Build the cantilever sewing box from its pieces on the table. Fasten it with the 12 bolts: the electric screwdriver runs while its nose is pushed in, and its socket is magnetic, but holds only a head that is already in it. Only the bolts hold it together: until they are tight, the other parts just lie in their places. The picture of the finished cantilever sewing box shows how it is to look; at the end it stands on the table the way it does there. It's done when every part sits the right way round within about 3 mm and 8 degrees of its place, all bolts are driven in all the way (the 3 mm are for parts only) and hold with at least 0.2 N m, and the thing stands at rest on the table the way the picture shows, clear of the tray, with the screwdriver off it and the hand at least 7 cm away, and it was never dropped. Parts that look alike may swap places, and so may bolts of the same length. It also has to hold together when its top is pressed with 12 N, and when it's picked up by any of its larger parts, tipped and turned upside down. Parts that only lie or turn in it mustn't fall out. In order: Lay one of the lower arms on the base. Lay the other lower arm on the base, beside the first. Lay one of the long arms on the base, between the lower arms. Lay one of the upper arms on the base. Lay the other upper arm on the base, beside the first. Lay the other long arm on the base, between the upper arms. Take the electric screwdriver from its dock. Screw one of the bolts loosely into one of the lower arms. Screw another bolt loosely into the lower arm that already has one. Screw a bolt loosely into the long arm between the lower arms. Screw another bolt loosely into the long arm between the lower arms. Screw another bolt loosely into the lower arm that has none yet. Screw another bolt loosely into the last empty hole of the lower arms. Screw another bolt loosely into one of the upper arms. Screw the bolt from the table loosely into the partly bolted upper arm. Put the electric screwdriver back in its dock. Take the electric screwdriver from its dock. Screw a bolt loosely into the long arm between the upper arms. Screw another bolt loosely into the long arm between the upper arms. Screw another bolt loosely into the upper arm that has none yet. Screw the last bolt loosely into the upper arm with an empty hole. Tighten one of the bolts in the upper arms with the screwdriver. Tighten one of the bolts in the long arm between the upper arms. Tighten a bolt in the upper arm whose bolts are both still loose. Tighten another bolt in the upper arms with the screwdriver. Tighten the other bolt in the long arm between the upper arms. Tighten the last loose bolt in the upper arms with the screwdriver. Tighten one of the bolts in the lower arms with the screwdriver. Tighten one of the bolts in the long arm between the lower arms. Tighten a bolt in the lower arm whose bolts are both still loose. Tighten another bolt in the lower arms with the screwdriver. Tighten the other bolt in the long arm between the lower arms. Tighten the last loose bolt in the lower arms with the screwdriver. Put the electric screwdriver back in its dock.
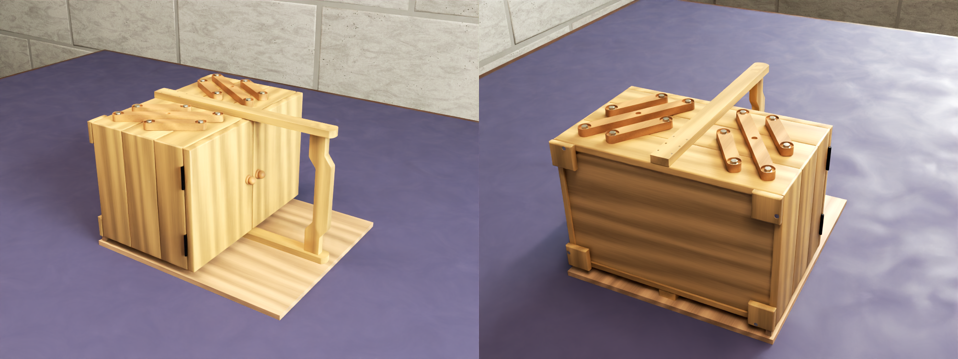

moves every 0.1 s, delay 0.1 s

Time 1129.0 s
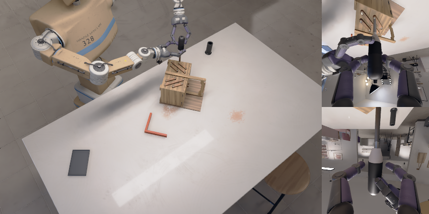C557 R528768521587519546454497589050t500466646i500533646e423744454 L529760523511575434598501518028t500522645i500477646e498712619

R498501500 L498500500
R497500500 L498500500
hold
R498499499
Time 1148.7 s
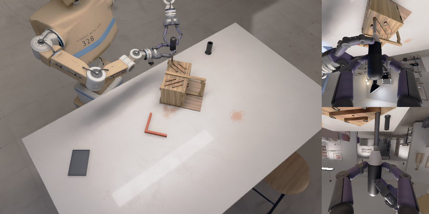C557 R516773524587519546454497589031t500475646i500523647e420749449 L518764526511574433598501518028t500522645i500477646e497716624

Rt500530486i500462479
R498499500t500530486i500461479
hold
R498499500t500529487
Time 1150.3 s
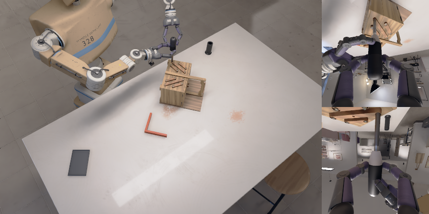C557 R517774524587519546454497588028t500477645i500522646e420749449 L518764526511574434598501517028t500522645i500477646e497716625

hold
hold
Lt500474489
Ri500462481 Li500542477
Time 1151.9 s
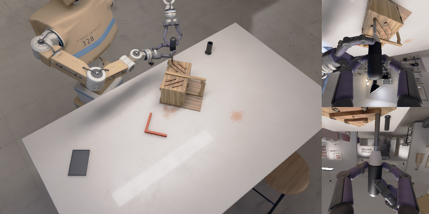C557 R516774524587519546454497589028t500477646i500522646e420749449 L518765526511574433598501518028t500522645i500477646e497716625

R499499500
hold
R498499500
L499502499
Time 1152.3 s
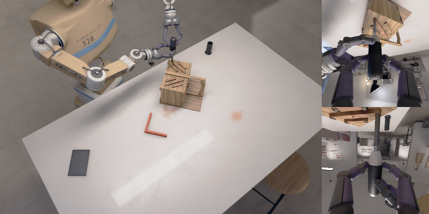C557 R517774524587519546454497589028t500477646i500522646e420749449 L518765526511574434598501518028t500522645i500477646e497716625

R498499499
L498502500
R498499500 L498502500
hold
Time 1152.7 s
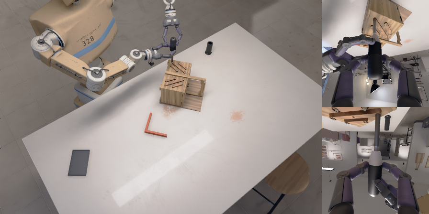C557 R517774524587519546454497589028t500477646i500522646e420749449 L518765526511574433598501518028t500522645i500477646e497716625

hold
hold
R498498500t500516494i500479492 L498501500
R498497500t500499500i500499500 L498499500
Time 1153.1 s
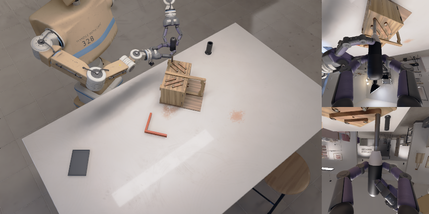C557 R517774524587519546454497589029t500477646i500522646e420749449 L518765526511574434598501518028t500522645i500477646e497716625

R498495500t500498500i500502500 L499498500
R499495500t500496500i500504500 L499497499
R499495499t500492500i500509500 L498497499
Rt500491500i500509500
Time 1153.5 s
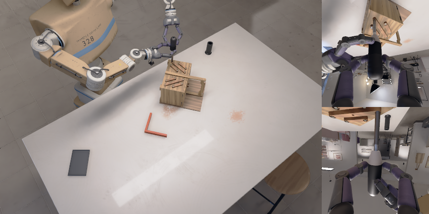C557 R517773524587519546453497588038t500472646i500527646e420748449 L518764526511574434598501518028t500522645i500477646e497716624

Rt500494500i500506500 Lt500473488
R498498500t500498500
hold
hold
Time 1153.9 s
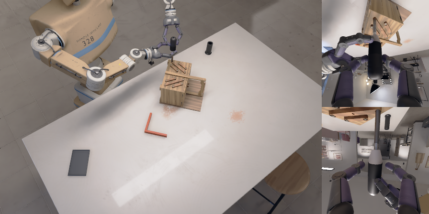C557 R517773524587519546454497589050t500466646i500532646e420748449 L518764526511574434598501518028t500522645i500477646e497716624

hold
hold
hold
hold
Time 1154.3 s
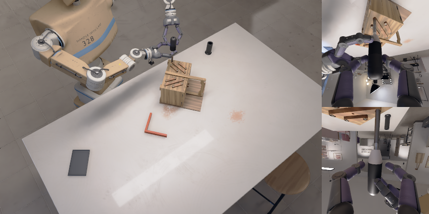C557 R517773524587519546454497589050t500466646i500532646e420748449 L518764526511574434598501518028t500522645i500477646e497716624

hold
hold
hold
hold
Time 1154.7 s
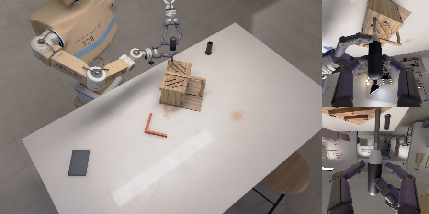C557 R517773524587519546454497589050t500466646i500532646e420748449 L518764526511574434598501518028t500522645i500477646e497716624

hold
hold
hold
hold
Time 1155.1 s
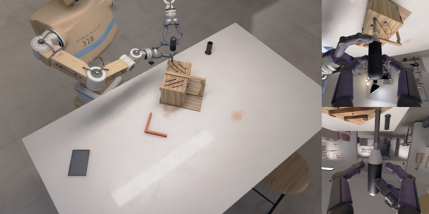C557 R517773524587519546454497589050t500466646i500532646e420748449 L518764526511574434598501518028t500522645i500477646e497716624

hold
hold
hold
L498498500
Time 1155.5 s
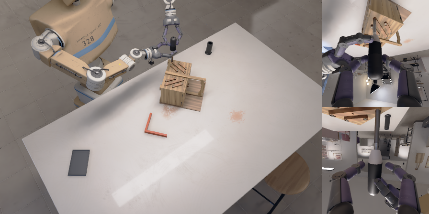C557 R517773524587519546454497589050t500466646i500532646e420748449 L518764526511574434598501518028t500522645i500477646e497716624

R498493499 L498493500
R498488498 L498487499
R497485490 L496483490e502489491
R495486482 L493485481499500499500
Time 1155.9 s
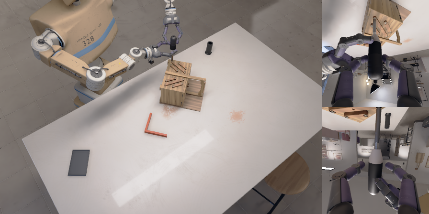C557 R517770523587519546454497589050t500466646i500532646e420747448 L518761525511574434598501518028t500522645i500477646e497715624

R494492481 L493492480
R495500487 L495500487499500500500
R498502494 L497502495
R498503499 L498502500
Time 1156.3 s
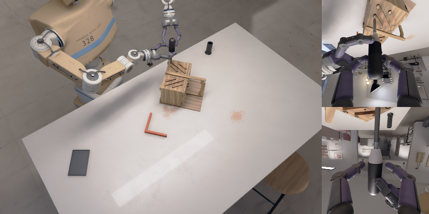C557 R515768516587519546454497589050t500466646i500532646e417745442 L516759518511573433598501518028t500522645i500477646e499712618

R497502500 L498500501
R497502499 L498500500
L498500500
R498500499 L498500500
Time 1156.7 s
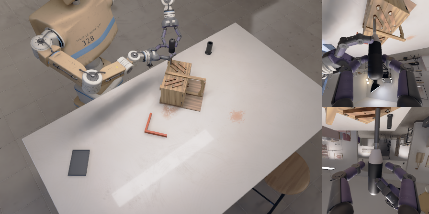C557 R515770516587519546454497589050t500466646i500532646e417746442 L516761518511573433598501517028t500522645i500477646e499713619

hold
hold
R499499500
hold
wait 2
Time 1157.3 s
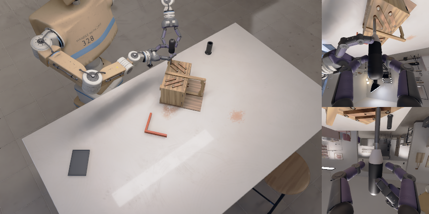C557 R515770516587519546454497589050t500466646i500532646e417746442 L516761518511573433598501517028t500522645i500477646e499713619

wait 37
L498498500
R498500500 L499500501
R498501500 L500501501
R498501499501500500500
R498501499 L498499500
L498500500
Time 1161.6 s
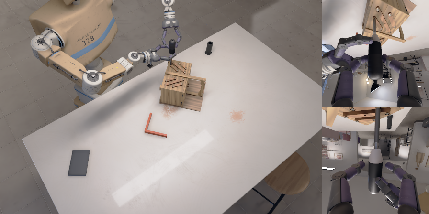C557 R515771516587519546454497588050t500466646i500532646e416747442 L516762519511573433598501517028t500522645i500477646e499714619

R498500500 L498500500
R498501500 L498501500
R499501500 L498502500
R499501500 L498503500i500541478
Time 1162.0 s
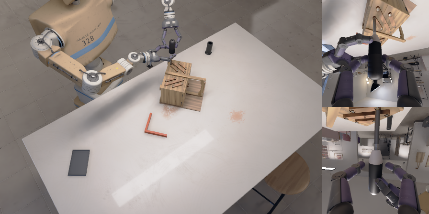C557 R515772516587519546454497588050t500466646i500532646e416747442 L516762519511573433598501517028t500522645i500477646e499714619

R498502500 L498503500
R498502500 L498504500
R499501499 L498504500
R499501499 L498504500
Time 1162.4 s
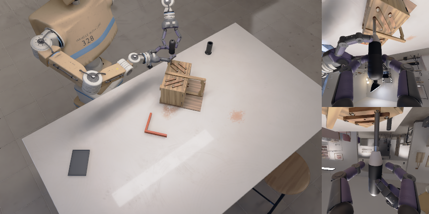C557 R515773516587519546454496589050t500466646i500532646e416748443 L516763519512573432598501518028t500522645i500477646e499715619

hold
hold
Rt500505500i500496500 L498502500
hold
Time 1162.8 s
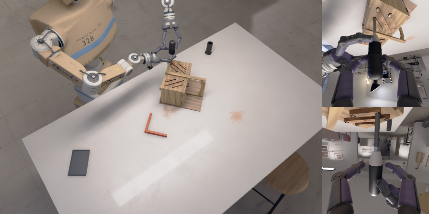C557 R515774516587519546454496588050t500466646i500532646e416749443 L516764519512573432598501518028t500522645i500477646e499715619

R498498500t500505500
Rt500505500i500496500
Rt500505500i500496500
Rt500505500i500496500
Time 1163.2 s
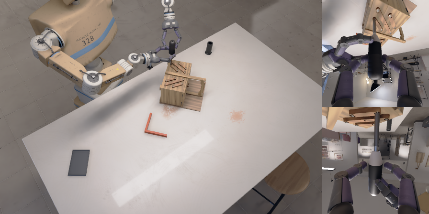C557 R515774516587519546454496588040t500472646i500529646e416749443 L516764519512573432598501518028t500522645i500477646e499715619

Rt500505500i500496500
Rt500499500i500496500
Rt500504499i500494499 L498502499
Rt500516494i500478492
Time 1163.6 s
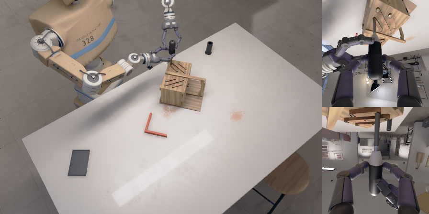C557 R515774516587519546454496588033t500475646i500525646e416749443 L516764519512573432598501518028t500522645i500477646e499715619

Rt500527489i500466484 L498502500
Rt500529486i500462480
Rt500529487i500461480
hold
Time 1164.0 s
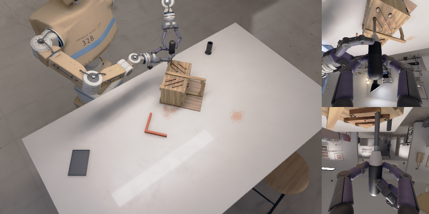C557 R515774516587519546454496589028t500478645i500523646e416749443 L516764519511573432598501517028t500522645i500477646e499715619

hold
R498499500
hold
hold
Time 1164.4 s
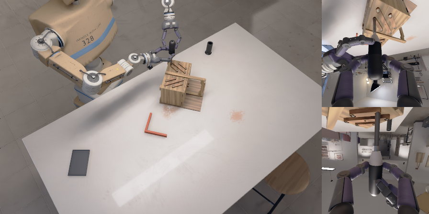C557 R515774516587519546454497588028t500478645i500523646e416749443 L516764519511573432598501517028t500522645i500477646e499715619

L498502500
hold
hold
hold
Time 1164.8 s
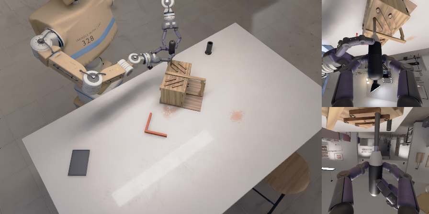C557 R515774516587519546453497588028t500478645i500523646e416749443 L516764519511573432598501517028t500522645i500477646e499715619

hold
L498502500
R498499500
hold
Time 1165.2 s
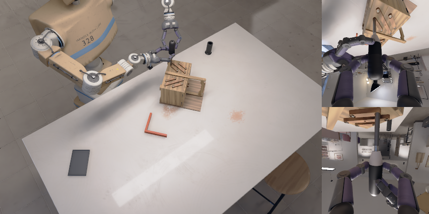C557 R515774516587519546453497588028t500478645i500523646e416749443 L516764519511573432598501517028t500522645i500477646e499715619

hold
hold
hold
R498499500
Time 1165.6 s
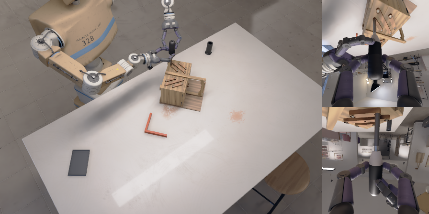C557 R515774516587519546453497588028t500478645i500523646e416749443 L516764519511573432598501517028t500522645i500477646e499715619

L498502499
hold
L499502500
hold
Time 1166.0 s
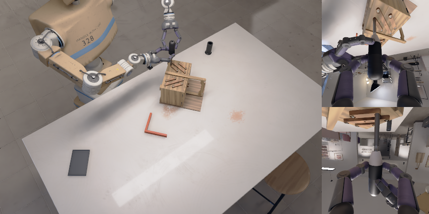C557 R515774516587519546453497588028t500478646i500523645e416749443 L516764519512573432598501518028t500522645i500477646e499715619

hold
hold
L498502499
R498499500
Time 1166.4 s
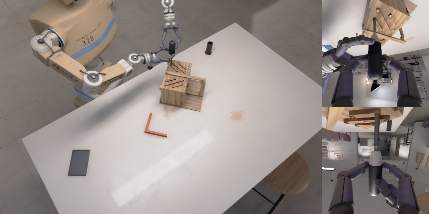C557 R515774516587519546454497589028t500478646i500523645e416749443 L516765519511573432598501517028t500522645i500477646e499715619

L498502500
hold
R498499500
hold
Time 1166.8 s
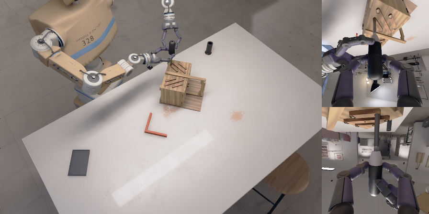C557 R515774516587519546454497589028t500478646i500523645e416749443 L516765519511573432598501517028t500522645i500477646e499715619

hold
hold
hold
hold
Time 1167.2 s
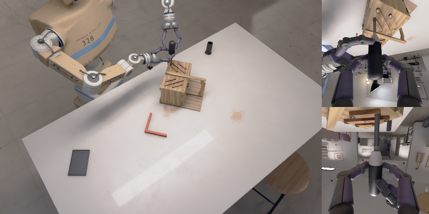C557 R515774516587519546454497589028t500478646i500523645e416749443 L516765519511573432598501517028t500522645i500477646e499715619

hold
hold
Rt500522491i500470487 L498501500
R498497499t500508498i500489497 L498500500
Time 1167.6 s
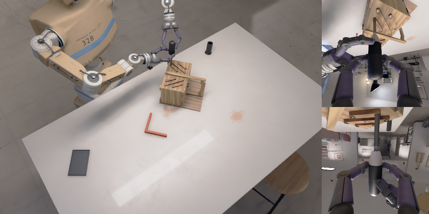C557 R515774516587519546454497589028t500478646i500523645e416749443 L516765519511573432598501517028t500522645i500477646e499715619

R498496499t500499500i500501500 L498499500
R498495499t500497500i500503500 L498498500
R498494499t500495500i500504500 L498497500
Rt500490500i500509500
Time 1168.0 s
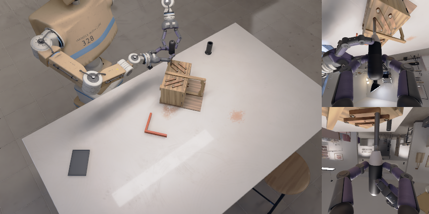C557 R515774516587519546453497588033t500476646i500525646e416749443 L516764519511573433598501517028t500522645i500477646e499715619

L498498499
Rt500495500i500505500
hold
hold
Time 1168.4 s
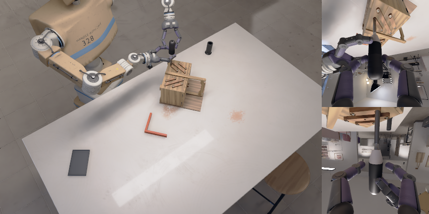C557 R515773516587519546454496588050t500466646i500533646e416748443 L516764519511573433598501517028t500522645i500477646e499715619

hold
Ri500500501
hold
hold
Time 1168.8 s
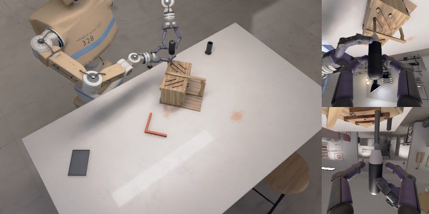C557 R515773516587519546454496588050t500466646i500533646e416748443 L516764519511573433598501517028t500522645i500477646e499715619

hold
hold
hold
hold
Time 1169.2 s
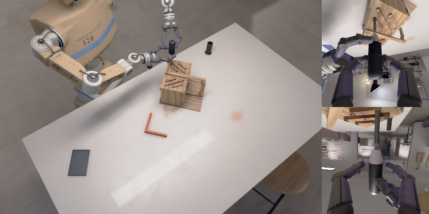C557 R515773516587519546454496589050t500466646i500533647e416748443 L516764519511573433598501517028t500522645i500477646e499715619

hold
hold
hold
hold
